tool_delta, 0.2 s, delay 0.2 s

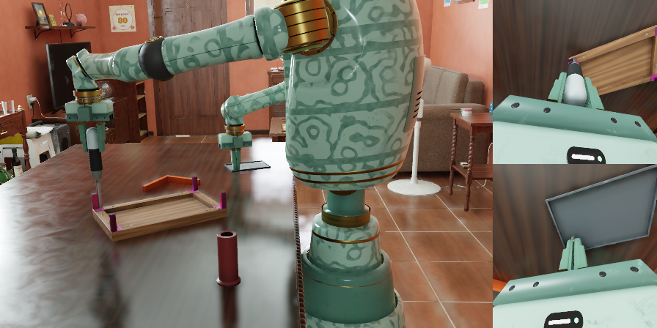R -49 467 1735, 0 100 -1, 96 0 28, 2. L -412 287 1306, 0 100 3, 100 0 -7, 32. Base. Camera 483, -1 26 97, 100 3 0

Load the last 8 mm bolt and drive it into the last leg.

R500500501500500500499 L499500506500500500491 B500500500
